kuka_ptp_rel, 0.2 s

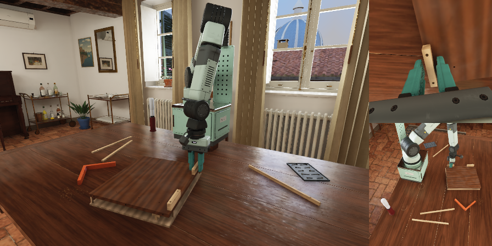R joints -46 50 -17 123 59 16 143, 330 171 56, 0 1 -100, 24 -97 -1, 25. Camera 928 534 406, -80 -55 -24, -57 82 -1

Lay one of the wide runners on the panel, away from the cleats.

PTP_REL {A1 -0.74, A2 -1.01, A3 -1.03, A4 0.59, A5 -0.64, A6 0.78, A7 0.56}
